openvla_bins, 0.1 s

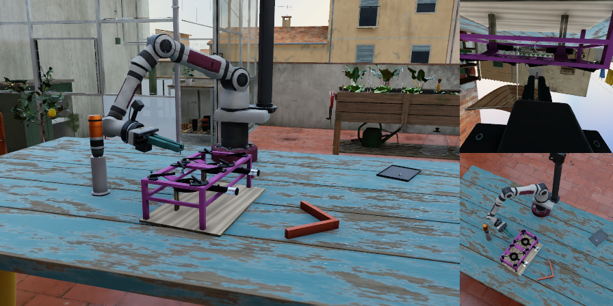R -139 -15 1027, 85 27 -44, 51 -24 83, 6. Camera 364, 1 -97 -24

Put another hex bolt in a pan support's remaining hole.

130 129 127 128 128 128 0
